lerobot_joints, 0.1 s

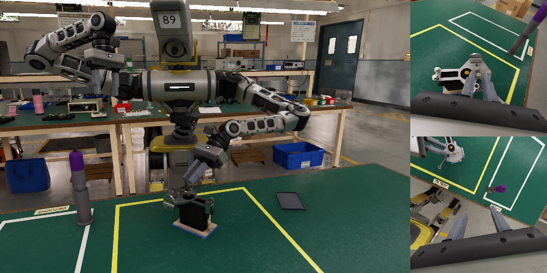R joints 143 64 -99 127 -60 100 17, 307 -230 1138, 24 1 -97, 72 -67 18, 52. L joints 60 47 -82 123 -140 38 30, 433 17 889, 47 -67 -57, -83 -56 -2, 18. Torso joints 376. Base. Camera 1174 -16 1234, -95 10 -28, 11 99 -1
{"right_j1.pos": 143.4, "right_j2.pos": 63.5, "right_j3.pos": -98.8, "right_j4.pos": 127.5, "right_j5.pos": -59.8, "right_j6.pos": 100.0, "right_j7.pos": 17.2, "right_grip.pos": 47, "left_j1.pos": 59.7, "left_j2.pos": 47.4, "left_j3.pos": -81.7, "left_j4.pos": 122.6, "left_j5.pos": -140.3, "left_j6.pos": 38.0, "left_j7.pos": 30.3, "left_grip.pos": 16, "t1.pos": 376.3, "forward.pos": 0.0, "left.pos": 0.0, "turn_left.pos": 0.0}

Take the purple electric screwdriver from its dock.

{"right_j1.pos": 142.0, "right_j2.pos": 64.0, "right_j3.pos": -100.0, "right_j4.pos": 126.6, "right_j5.pos": -61.7, "right_j6.pos": 99.8, "right_j7.pos": 17.4, "right_grip.pos": 47, "left_j1.pos": 61.0, "left_j2.pos": 48.5, "left_j3.pos": -81.0, "left_j4.pos": 124.5, "left_j5.pos": -138.5, "left_j6.pos": 39.4, "left_j7.pos": 30.3, "left_grip.pos": 19, "t1.pos": 376.3, "forward.pos": 0.0, "left.pos": 0.0, "turn_left.pos": 0.0}
